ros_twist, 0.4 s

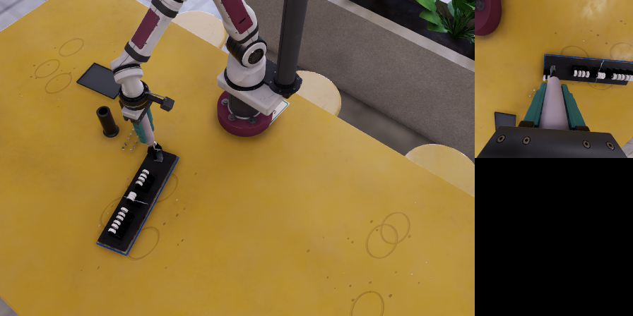R 297 -99 909, -1 0 -100, 96 29 -1, 29. Camera 673 495 1875, -41 -32 -85, -62 79 0

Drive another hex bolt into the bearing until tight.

twist: {linear: {x: 0.003, y: 0.002, z: 0.027}, angular: {x: 0.00, y: 0.00, z: 0.00}}
gripper: {position: 0.000}
